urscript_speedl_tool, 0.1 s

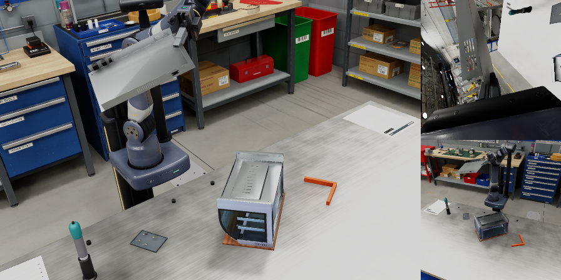R -139 419 1338, -33 44 -84, 14 90 42, 0. Base. Camera 1088, -4 50 87, 100 9 0

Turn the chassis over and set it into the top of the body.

speedl(in_tool([-0.002, 0.032, 0.053, -0.54, -0.31, 0.26]), a=5)
rq_move(253)
set_base([0.000, 0.000, 0.00])
